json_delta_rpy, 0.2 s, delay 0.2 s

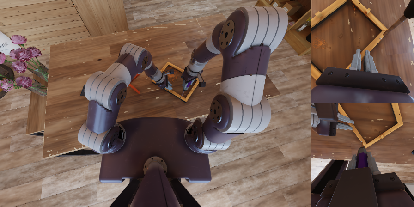R 378 -190 206, 0 1 -100, 50 -86 -1, 31. L 440 -107 63, 0 -57 -82, -100 0 0, 14. Base. Head 0 68. Camera 0 -2 833, 37 0 -93, 0 -100 0

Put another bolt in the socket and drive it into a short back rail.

{"right": {"grip": 0.22}, "left": {"position": {"x": 1.4, "y": 41.6, "z": 1.5}, "rotation": {"roll": 2.4, "pitch": -0.7, "yaw": -2.0}, "grip": 0.16}}
